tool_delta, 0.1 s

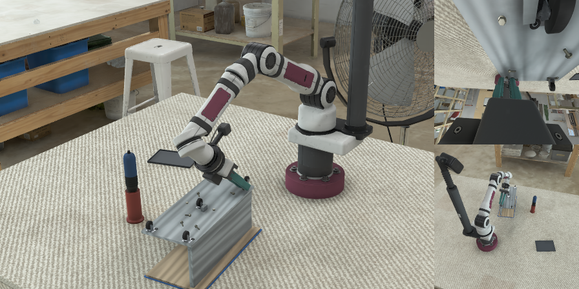R 38 744 1416, 49 71 51, -73 0 69, 12. Camera 887, -1 41 91, 100 3 0

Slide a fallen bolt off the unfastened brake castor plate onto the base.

R502499503500500500500
